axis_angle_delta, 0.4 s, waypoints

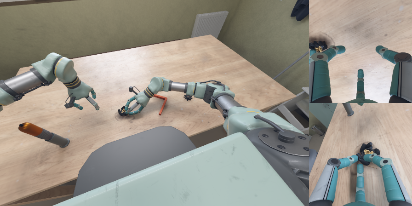R 455 12 792, -14 83 -53, 67 -32 -67, 18, tips 0 -16 145, 16 9 146, -15 8 146. L 525 192 858, -1 0 -100, -15 99 0, 83, tips 0 50 147, 43 -25 146, -43 -24 146. Base. Camera 95 -24 1347, 54 -19 -82, -33 -94 0

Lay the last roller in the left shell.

right position: 0.1 -0.4 0.2; rotation: -0.90 0.44 -0.03 0.5; thumb: 0.0 0.0 0.0; index: -0.1 0.0 0.0; middle: 0.0 0.0 0.0
left position: -2.1 1.4 0.3; gripper: 8.4; thumb: 0.0 0.0 0.0; index: 0.0 0.0 0.0; middle: 0.0 0.0 0.0
base: 0.0 0.0 0.0
